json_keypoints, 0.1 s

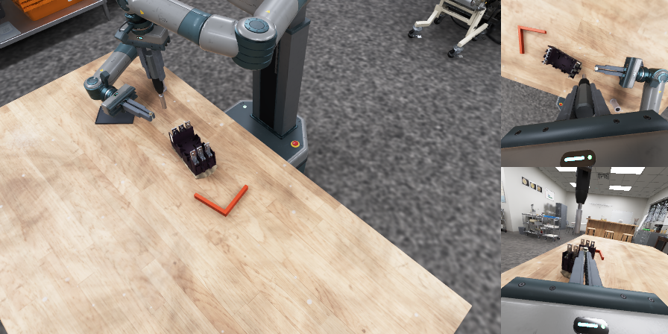R 621 62 129, -24 97 -3, 97 24 -1, 5. L 581 108 318, -3 -1 -100, 50 -86 -1, 29. Base. Camera 1005 968 1083, -41 -42 -81, -72 70 0
{"right": {"points": [650.6, -54.0, 133.4, 609.4, 59.3, 129.4, 633.5, 65.3, 129.2]}, "left": {"points": [583.9, 109.0, 438.3, 593.0, 87.1, 318.2, 568.3, 129.4, 318.6]}, "base": [0.0, 0.0, 0.000]}

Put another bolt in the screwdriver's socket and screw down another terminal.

{"right": {"points": [652.5, -36.9, 127.7, 612.4, 76.7, 127.6, 631.8, 81.8, 127.5]}, "left": {"points": [600.1, 88.0, 437.9, 601.1, 78.1, 317.9, 595.3, 97.4, 317.9]}, "base": [-0.1, 0.2, 0.000]}
